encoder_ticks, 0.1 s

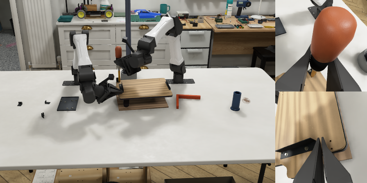R joints 13 34 93 66 30 102, 391 -50 101, -31 81 -49, 91 11 -40, 4. L joints 39 17 94 62 29 97, 238 -65 210, -51 -72 -48, -81 59 -2, 29. Camera 1876 -40 835, -90 5 -44, 5 100 0
2196,2436,3110,2799,2394,3205,4,2494,2242,3114,2752,2376,3149,29

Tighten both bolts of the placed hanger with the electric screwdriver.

2201,2436,3107,2796,2392,3205,4,2494,2234,3119,2753,2387,3153,19
